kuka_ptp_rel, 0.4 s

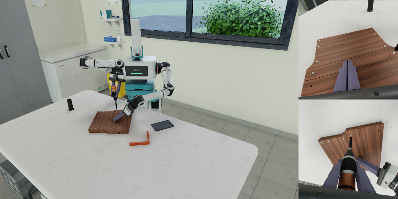R joints 117 34 -92 126 -96 96 -75, 435 -133 177, 52 -14 -84, 25 97 0, 36. L joints 73 12 -71 59 -72 62 -57, 576 -100 47, 0 -77 -63, -100 1 0, 2. Torso joints 216. Base. Camera 1914 384 875, -89 -14 -44, -14 99 -4

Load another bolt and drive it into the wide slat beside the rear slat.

R: PTP_REL {A1 2.37, A2 1.64, A3 5.70, A4 -10.87, A5 4.17, A6 -1.40, A7 -22.11}
R: GRIP(0.0)
L: PTP_REL {A1 0.84, A2 0.42, A3 1.49, A4 0.47, A5 1.71, A6 1.60, A7 -0.23}
L: GRIP(0.0)
